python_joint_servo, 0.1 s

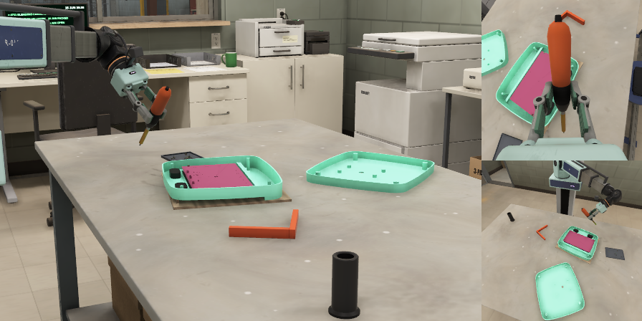R joints -51 85 102 102 -44 -104 -58, 542 359 194, 33 -65 -69, -94 -31 -15, 30. Torso joints 675. Base. Camera 56 -1239 473, 40 89 -23, 91 -41 -1
arm.servo_j([-0.888, 1.489, 0.102, 0.102, -0.769, -1.809, -1.004])
arm.gripper.move(0.030)
torso.move(0.675)
base.move(0.000, 0.000, 0.000)

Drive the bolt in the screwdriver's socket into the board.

arm.servo_j([-0.870, 1.405, 0.093, 0.093, -1.065, -1.787, -1.126])
arm.gripper.move(0.000)
